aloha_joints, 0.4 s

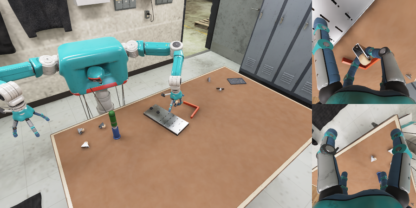R joints 70 86 -55 107 -79 96 110, 421 -401 254, 0 0 -100, -33 94 0, 126, tips 0 -73 123, 72 0 123, 0 72 123, -72 0 123. L joints 64 79 -74 102 -97 83 -117, 423 446 90, -8 19 -98, -91 -41 0, 15, tips 0 14 123, 87 0 116, 0 -14 123, -85 0 117. Torso joints 414. Base. Camera 1217 -114 895, -68 34 -65, 45 90 0
[1.111, 1.376, -1.299, 1.789, -1.698, 1.456, -2.037, 0.12, 0.000, 0.014, 0.123, 0.087, 0.000, 0.116, 0.000, -0.014, 0.123, -0.085, 0.000, 0.117, 1.228, 1.500, -0.959, 1.870, -1.380, 1.673, 1.913, 1.00, 0.000, -0.073, 0.123, 0.072, 0.000, 0.123, 0.000, 0.072, 0.123, -0.072, 0.000, 0.123, 0.414, 0.000, 0.000, 0.000]

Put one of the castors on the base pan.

[1.192, 1.144, -1.294, 1.768, -1.726, 1.549, -1.880, 0.00, 0.000, 0.008, 0.121, 0.087, 0.000, 0.116, 0.000, -0.007, 0.120, -0.088, 0.000, 0.115, 1.228, 1.500, -0.959, 1.870, -1.379, 1.673, 1.914, 1.00, 0.000, -0.073, 0.123, 0.072, 0.000, 0.123, 0.000, 0.072, 0.123, -0.072, 0.000, 0.123, 0.413, 0.000, 0.000, 0.000]
